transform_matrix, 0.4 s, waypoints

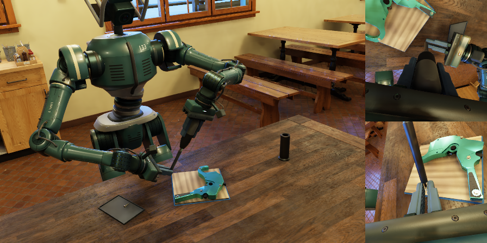R 417 -15 88, -8 84 -54, 98 -4 -20, 7. L 450 66 235, -21 -42 -88, 5 -91 42, 36. Base. Camera 1383 -444 740, -81 43 -39, 49 87 -7
right matrix: 0.189 0.979 -0.078 0.417 0.548 -0.039 0.835 -0.015 0.815 -0.201 -0.544 0.088; gripper: 0.007
left matrix: 0.977 0.051 -0.206 0.450 -0.041 -0.907 -0.419 0.066 -0.208 0.418 -0.884 0.235; gripper: 0.036
base: 0.000 0.000 0.000

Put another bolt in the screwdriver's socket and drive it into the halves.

right matrix: 0.189 0.979 -0.078 0.417 0.544 -0.038 0.838 -0.024 0.817 -0.201 -0.540 0.094; gripper: 0.008
left matrix: 0.979 0.047 -0.196 0.451 -0.038 -0.911 -0.411 0.068 -0.198 0.410 -0.891 0.241; gripper: 0.000
base: 0.000 -0.001 0.000
